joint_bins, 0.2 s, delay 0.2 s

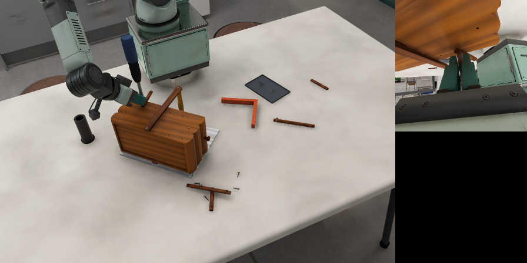R joints 67 56 42 100 -12 72 -139, 326 -211 187, -30 60 -75, -89 -46 -1, 10. Camera 1240 -337 920, -67 22 -70, 39 92 -8

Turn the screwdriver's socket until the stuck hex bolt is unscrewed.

119 132 130 122 116 141 115 0
